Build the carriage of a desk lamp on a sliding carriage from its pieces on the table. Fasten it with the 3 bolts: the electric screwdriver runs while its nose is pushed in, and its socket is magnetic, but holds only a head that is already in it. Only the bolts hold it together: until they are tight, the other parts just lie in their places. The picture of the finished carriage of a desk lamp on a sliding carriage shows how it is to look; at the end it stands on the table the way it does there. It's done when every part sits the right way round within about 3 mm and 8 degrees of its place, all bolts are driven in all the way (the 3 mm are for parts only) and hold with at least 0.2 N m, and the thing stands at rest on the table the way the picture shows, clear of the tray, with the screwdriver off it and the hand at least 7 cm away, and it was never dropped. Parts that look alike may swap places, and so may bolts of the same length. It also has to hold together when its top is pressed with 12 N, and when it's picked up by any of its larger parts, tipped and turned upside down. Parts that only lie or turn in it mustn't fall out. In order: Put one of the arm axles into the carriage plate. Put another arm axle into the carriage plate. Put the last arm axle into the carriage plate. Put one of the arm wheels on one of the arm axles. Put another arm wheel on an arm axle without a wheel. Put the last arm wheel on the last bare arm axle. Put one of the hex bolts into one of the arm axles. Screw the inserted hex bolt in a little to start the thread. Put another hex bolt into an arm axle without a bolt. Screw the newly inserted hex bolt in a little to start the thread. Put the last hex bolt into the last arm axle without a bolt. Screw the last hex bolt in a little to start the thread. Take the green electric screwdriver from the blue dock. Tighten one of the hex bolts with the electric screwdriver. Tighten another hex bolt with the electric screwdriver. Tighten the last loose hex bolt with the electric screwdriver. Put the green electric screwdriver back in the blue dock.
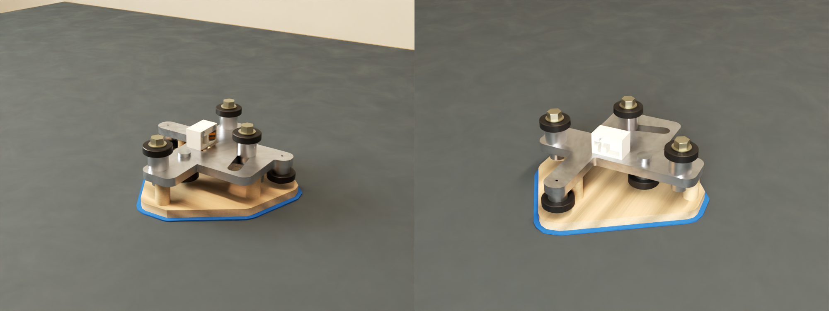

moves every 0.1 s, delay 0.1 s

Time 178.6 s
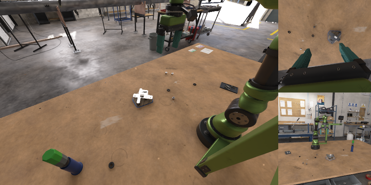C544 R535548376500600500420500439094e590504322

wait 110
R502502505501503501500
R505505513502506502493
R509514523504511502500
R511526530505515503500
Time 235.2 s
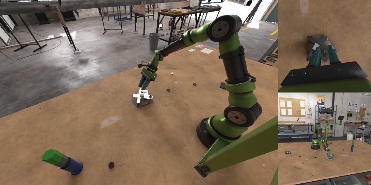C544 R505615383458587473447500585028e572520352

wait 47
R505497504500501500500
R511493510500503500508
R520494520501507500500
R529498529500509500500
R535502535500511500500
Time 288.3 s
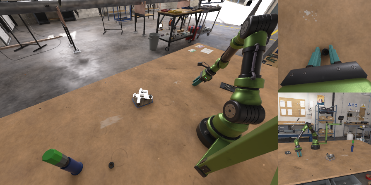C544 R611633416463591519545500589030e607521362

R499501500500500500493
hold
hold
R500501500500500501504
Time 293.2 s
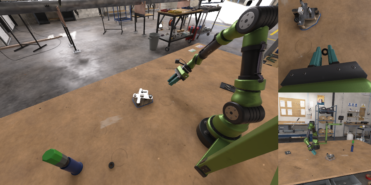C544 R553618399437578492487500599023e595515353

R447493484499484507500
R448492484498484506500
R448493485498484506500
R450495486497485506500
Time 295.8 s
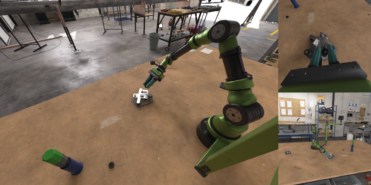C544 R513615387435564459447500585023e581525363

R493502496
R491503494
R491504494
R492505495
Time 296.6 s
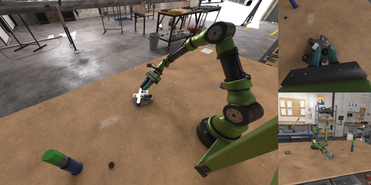C544 R507618384435564459447500585023e578526363

R496500498
R496500498502500497500
R497501498505500492500
R497502498509500485500
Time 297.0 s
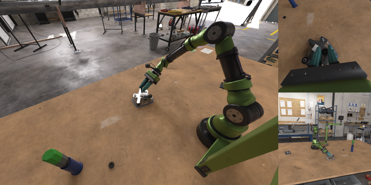C544 R506618383438567460447500585023e577526362

R497504498513500479500
R497503499514500479500
R497502499511500484500
R498502500506501490500
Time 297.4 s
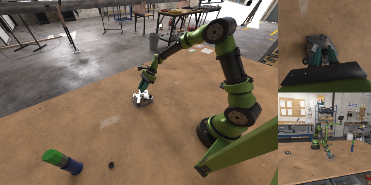C544 R504619382459587474446500584023e569521352

hold
hold
hold
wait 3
R501500500
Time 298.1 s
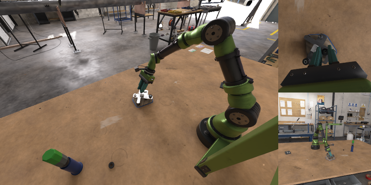C544 R504620382464591478447500585023e566521348

R502501501
R503501502
R503502501
R502502501
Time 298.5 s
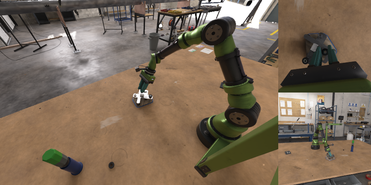C544 R505620382464590478447500585023e566521349

R500502500
R500501500
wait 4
R500501500500499500514
R500501500500499500510
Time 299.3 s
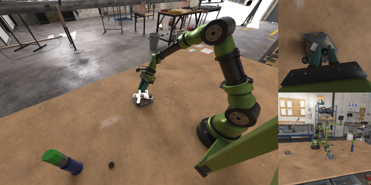C544 R505621383464590478447500585023e566521349

hold
hold
hold
hold
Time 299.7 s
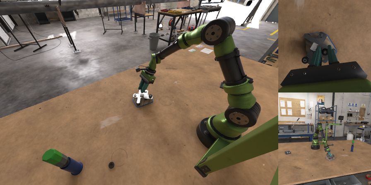C544 R505621383464590477446500584027e566521349

hold
R500494500
R500487500
R499483500
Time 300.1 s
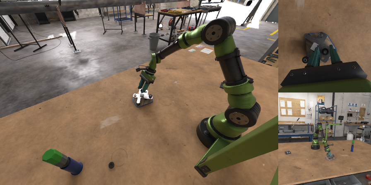C544 R505619383464590477446500584033e566521349

R499483500
R500488500
hold
hold
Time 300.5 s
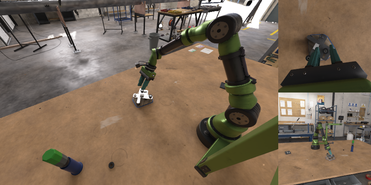C544 R505614382464590477446500584033e568518346

hold
R500500500
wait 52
R500500499
R497496492500498500500
R494493481500496500509
R489496467500492500500
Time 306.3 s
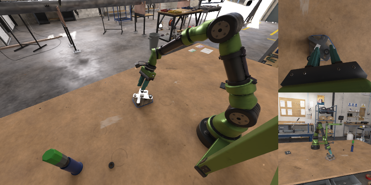C544 R504612380464590476445500583033e568518346

R485502455500489500500
R484504450500488500500
R484505449500488500500
R484506449500487500500
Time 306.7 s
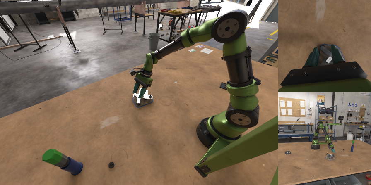C544 R499613361469591471432500574042e567516340

R484507448500487500500
R484507449500487500500
R484507449500488500500
R484507450500488500500
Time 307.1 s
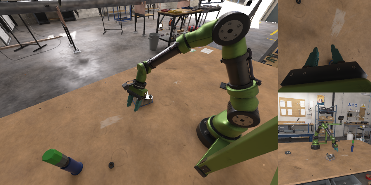C544 R492616339475591466419500559042e563516334

R484507449500487500500
R484506450500487500500
R485505450500488500500
R485506451499488500500
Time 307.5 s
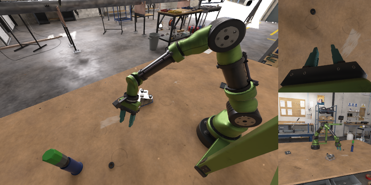C544 R485619317482591462410500543042e557518329

R484506450499487500500
R483506450500487500500
R483505450500488500500
R484506451500488500500
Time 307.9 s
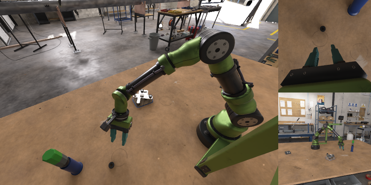C544 R479621295490591459403500525042e549523322

R485508453500489501500
R489510464500491501500
R493512477500494500500
R496508489
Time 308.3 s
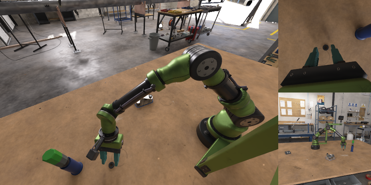C544 R473625277496591458401500510042e541530314

R499503497
hold
hold
hold
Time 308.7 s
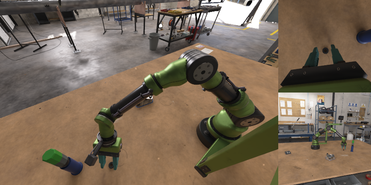C544 R473627276496591458400500509042e539532313

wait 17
R500505499
R500511499
R500514499
R500513499
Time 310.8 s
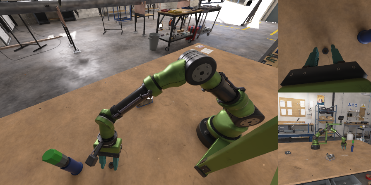C544 R473629275496591458400500509042e538533313

R500508499
hold
hold
R500500500500500501493
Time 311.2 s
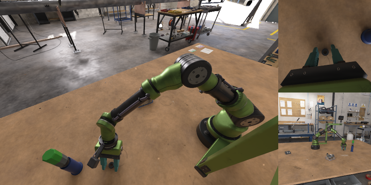C544 R473633275496591458400500509042e537535313

hold
hold
hold
R500500500500500499493
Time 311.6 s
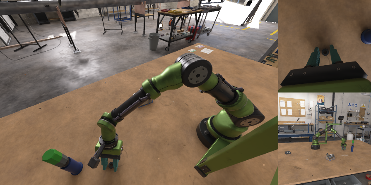C544 R473633275496591458400499509035e537535313

hold
R500500500500500500493
hold
R500500500500500500493
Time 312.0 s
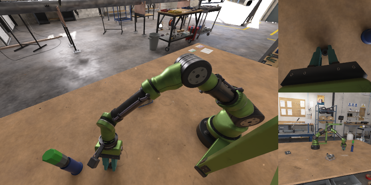C544 R473633275496591458400500509023e537535313

hold
hold
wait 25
R500493501e502497505
R500482501
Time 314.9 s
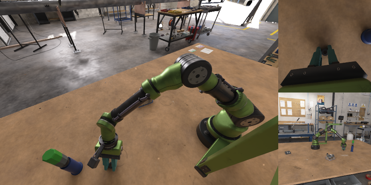C544 R473632275496591458400500509023e537535313

R502471508499501500500
R505464518497502500500
R508468530496504501500
R510478540495505501500
